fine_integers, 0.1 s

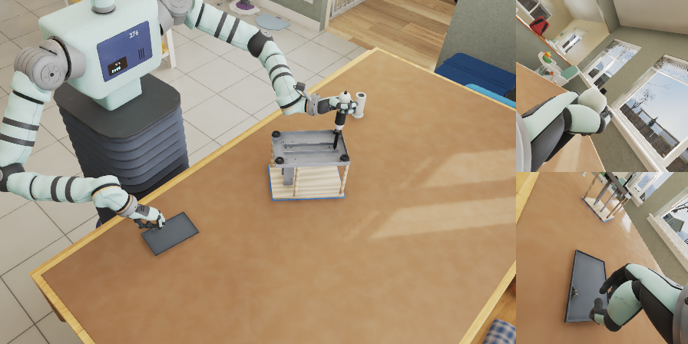R 407 -244 804, -3 -2 -100, 75 66 -4, 4, tips 14 27 90, 15 51 92, 5 36 62. L 726 276 1086, 94 -33 11, -33 -94 -4, 0, tips 31 -55 85, 17 -30 60, 4 -28 59. Base. Camera 1162 -674 1892, -44 54 -72, 77 64 1
40679,-24414,80447,-12968,-28427,529,351,1421,2740,9040,1500,5089,9202,487,3614,6212,72620,27589,108591,19235,-3693,21565,0,3063,-5475,8539,1675,-2958,6015,391,-2845,5929,0,0,0

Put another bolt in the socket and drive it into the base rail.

40662,-24438,80453,-12967,-28427,526,326,1481,2789,9042,1489,5105,9204,476,3615,6223,72664,27248,108519,19276,-3712,21531,0,2850,-6353,7969,1842,-3761,4115,391,-3975,4673,-3,15,3
